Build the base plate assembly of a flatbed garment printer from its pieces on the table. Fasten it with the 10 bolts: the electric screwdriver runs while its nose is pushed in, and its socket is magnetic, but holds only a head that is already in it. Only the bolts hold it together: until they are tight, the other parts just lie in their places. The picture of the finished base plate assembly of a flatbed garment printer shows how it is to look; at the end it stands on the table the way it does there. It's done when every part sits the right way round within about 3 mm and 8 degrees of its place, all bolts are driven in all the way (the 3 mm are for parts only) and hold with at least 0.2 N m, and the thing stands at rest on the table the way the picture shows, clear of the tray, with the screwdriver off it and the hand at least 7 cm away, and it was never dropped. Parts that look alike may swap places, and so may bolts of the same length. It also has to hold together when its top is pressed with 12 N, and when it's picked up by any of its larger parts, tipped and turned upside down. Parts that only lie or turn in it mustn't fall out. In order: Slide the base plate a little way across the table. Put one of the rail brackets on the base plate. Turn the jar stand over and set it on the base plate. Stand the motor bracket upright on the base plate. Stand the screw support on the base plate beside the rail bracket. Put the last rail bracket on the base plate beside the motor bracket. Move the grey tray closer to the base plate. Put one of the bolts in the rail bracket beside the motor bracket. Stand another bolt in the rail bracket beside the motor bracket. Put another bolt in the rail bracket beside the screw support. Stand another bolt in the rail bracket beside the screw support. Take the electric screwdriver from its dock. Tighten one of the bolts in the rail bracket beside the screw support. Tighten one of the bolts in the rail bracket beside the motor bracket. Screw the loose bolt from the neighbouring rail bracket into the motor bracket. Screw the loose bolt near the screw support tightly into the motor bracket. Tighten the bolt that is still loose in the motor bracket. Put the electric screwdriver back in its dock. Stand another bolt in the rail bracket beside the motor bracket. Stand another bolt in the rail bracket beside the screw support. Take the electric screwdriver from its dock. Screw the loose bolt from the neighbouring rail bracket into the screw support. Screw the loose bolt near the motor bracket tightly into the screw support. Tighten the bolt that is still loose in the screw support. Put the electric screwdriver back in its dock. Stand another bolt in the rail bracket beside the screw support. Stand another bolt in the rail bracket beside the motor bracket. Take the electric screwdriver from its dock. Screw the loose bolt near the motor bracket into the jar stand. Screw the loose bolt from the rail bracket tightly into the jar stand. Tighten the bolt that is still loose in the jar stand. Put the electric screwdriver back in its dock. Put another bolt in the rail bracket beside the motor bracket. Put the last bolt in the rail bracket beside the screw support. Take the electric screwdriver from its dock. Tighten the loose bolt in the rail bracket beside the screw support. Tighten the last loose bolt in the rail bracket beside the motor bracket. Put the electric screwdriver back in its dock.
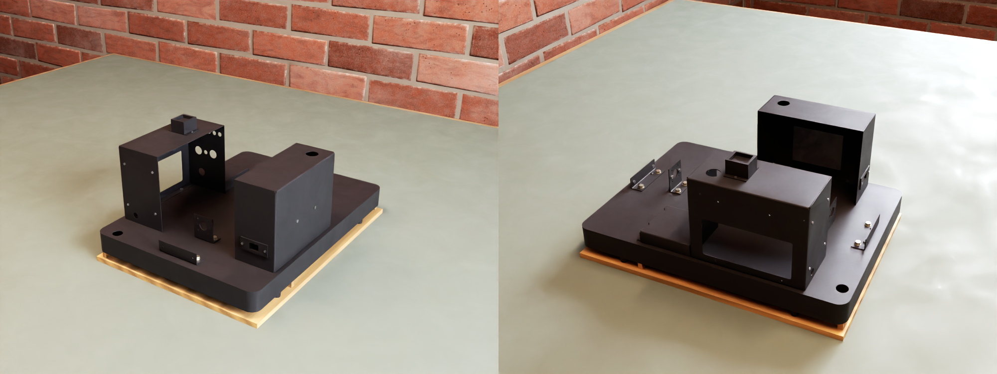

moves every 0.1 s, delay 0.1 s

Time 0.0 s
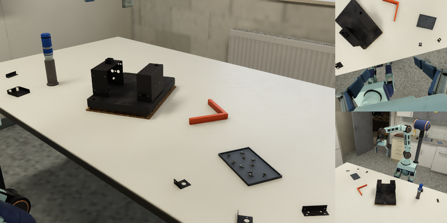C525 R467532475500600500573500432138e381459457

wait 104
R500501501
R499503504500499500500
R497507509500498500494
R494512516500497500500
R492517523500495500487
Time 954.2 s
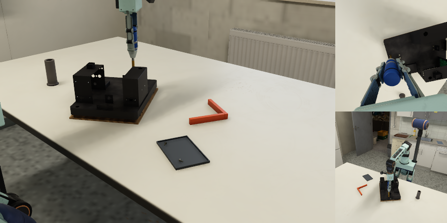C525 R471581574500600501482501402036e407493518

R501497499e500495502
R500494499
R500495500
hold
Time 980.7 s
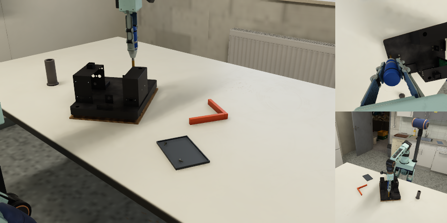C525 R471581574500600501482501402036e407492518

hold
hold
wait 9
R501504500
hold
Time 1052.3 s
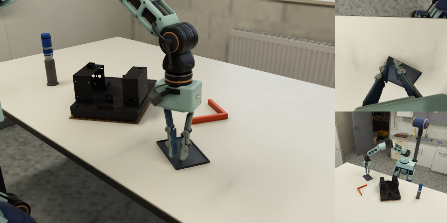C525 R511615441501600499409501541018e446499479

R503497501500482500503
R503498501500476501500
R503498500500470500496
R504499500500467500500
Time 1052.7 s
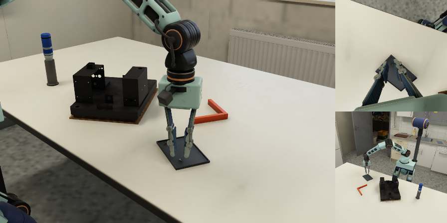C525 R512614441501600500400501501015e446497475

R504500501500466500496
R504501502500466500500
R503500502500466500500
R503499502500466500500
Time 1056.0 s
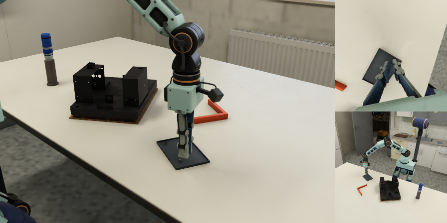C525 R514618444500600500452500412013e447496466

R496511501500514500500e502506509
R498508501500507500500
R499506500
R499503500500501500500
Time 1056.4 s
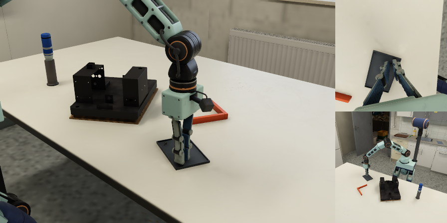C525 R513622444500600500441500419013e448498468

hold
hold
R500501500
hold
hold
R500502501
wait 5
R500502501500499500495
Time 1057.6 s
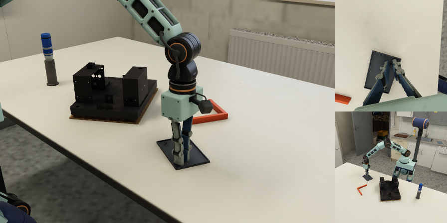C525 R513622444500600500440500420012e448498468

hold
R500502500500500500500
R500499500500500500497
hold
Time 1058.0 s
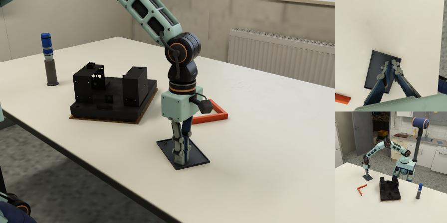C525 R513622445500600500441500420006e448498468

hold
R500503500
hold
hold
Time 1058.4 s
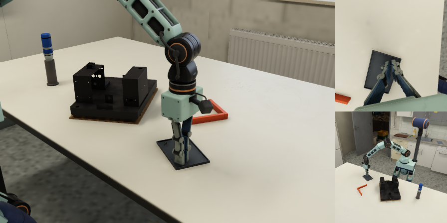C525 R513622444500600500441500419006e448498468

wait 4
R500500500
R500496500
R500489502
R499482506500501500500
R497477511
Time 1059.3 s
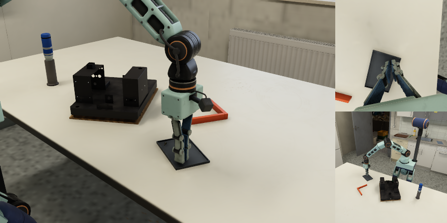C525 R513619445500600500440500420006e446495469

R493475518500501500500
R488475526500502500500
R485478535500503500500
R483480540500503501500
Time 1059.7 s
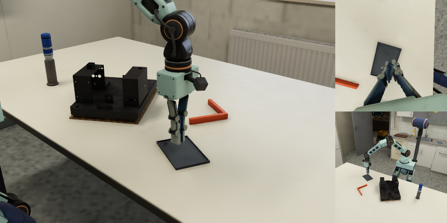C525 R509608455501600500438501421006e438486475

R483481542500503501500
R482481543500503501500
R481481544500504501500
R481480544500504500500
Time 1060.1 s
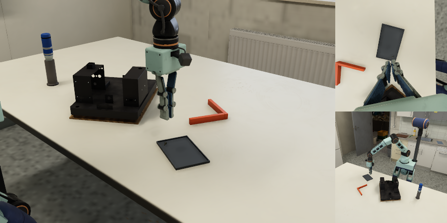C525 R501600473501600500435500424006e428479484

R481479543500503500500
R481480542500503501500
R482482543500503501500
R482484543500503501500
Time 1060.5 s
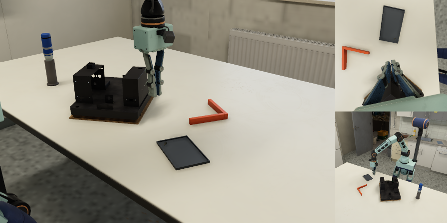C525 R492590495501600500430500428006e417474490

R482487543500503500500
R482491544500503500500
R482494544501503501500
R483496542501503501500
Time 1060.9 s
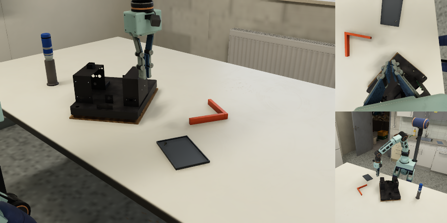C525 R485585512501600500427500431006e409473496

R486499536500503500500
R488501529500502500500
R492501519
R496500510501501500500
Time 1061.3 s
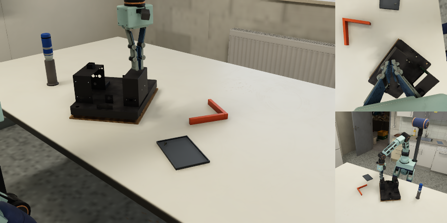C525 R478585527500600500425500434006e405474501

R498500505
hold
hold
hold
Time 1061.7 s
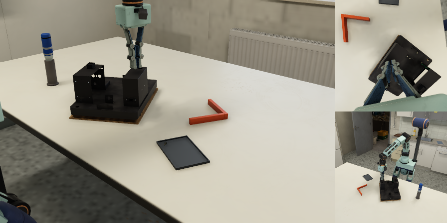C525 R478585528500600500424501435006e405474501

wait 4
R500502499
R500504499
R501507499
R501509500
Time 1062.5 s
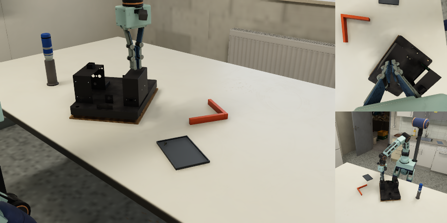C525 R478587528500600500424501435006e406474501

R500507500
R500504500
hold
R500501500
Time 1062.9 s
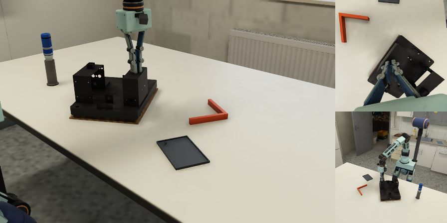C525 R478589528500600500424501435006e406475502

hold
hold
hold
R500500500500500500506
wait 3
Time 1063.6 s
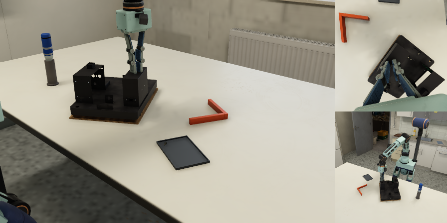C525 R478589528501600500424501435012e406475502

hold
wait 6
R500499499
R500496499498500499500
R499494500496499497500
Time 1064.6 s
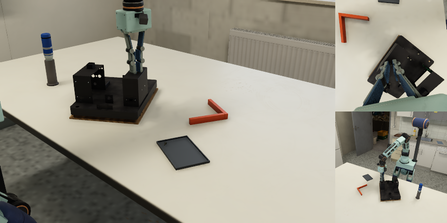C525 R478588527502600498424500435012e406475502

R498493503493499494503
R498494503489499490500e475503519
R498496503486498487497
R497499503483497485500
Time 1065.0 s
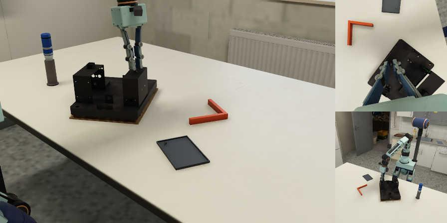C525 R477585529517597482426501432008e396476509

R497500502482497484496
R497500504482497483500
R497500504482497482500
R497501503482497482500
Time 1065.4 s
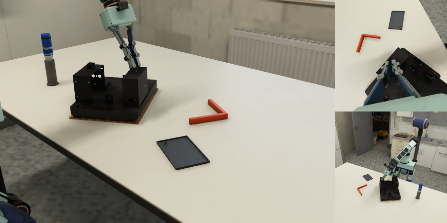C525 R476585530542581459430501429007e380485522

R496501503482497482500
R496501504482497482500
R497502503483497482493
R497503503483497482500
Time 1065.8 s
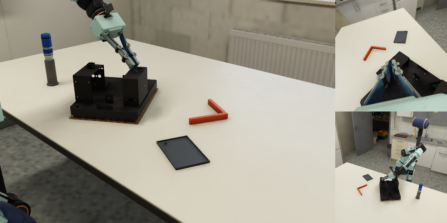C525 R474586531560558445432500426002e363504534

R497502503485497483500
R497502502487498485500
R498502501490498489500
R500502500493499493500
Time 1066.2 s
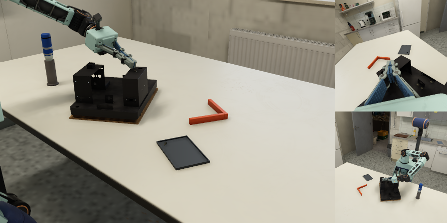C525 R473587532573530438435500424000e353524540

R500502501496499496500
R500501500498500498500
hold
hold
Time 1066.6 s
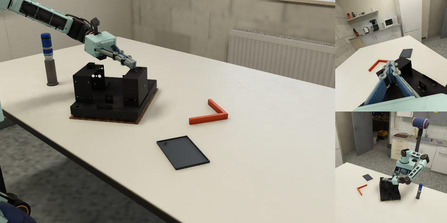C525 R473587533574526438435500424000e352528540

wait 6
R500501500
R501504500
R501505499
R501505498
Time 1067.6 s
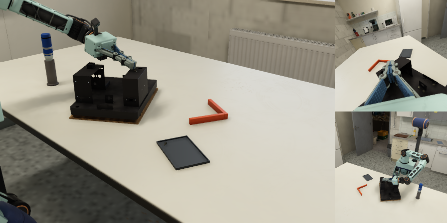C525 R473589532574526438435500424000e353529541

R501503498
R502501498
R502500498
hold
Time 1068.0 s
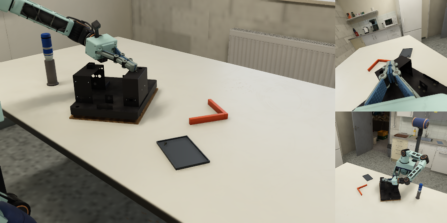C525 R474589532574526438435500424000e353530541

hold
R500500500
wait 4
R500499501
R499499502
R499499501
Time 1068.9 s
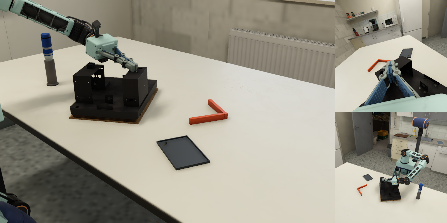C525 R474589532574527438435500424000e353529541

R499499500500500500514
R500500500500500500513
R500500500
hold
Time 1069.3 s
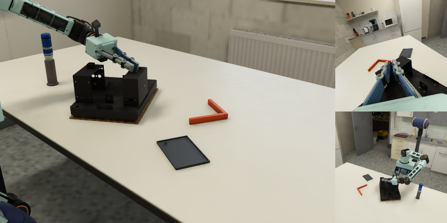C525 R474589532574527438436500424013e353529541

hold
hold
R502500499
R503500498
R503499497
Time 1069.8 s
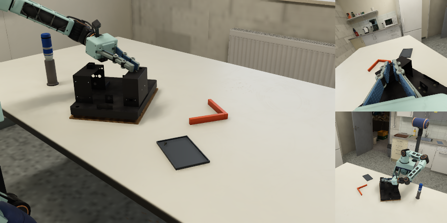C525 R474589531574527438435500424013e353529541

R502499498
hold
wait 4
R499501500
hold
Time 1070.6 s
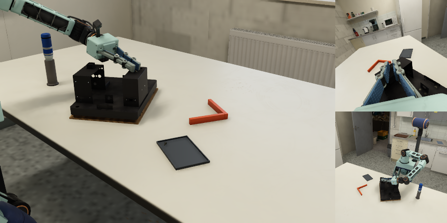C525 R475589531574527438435500424013e353529541

hold
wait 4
R500501500
R500503500
R500503500
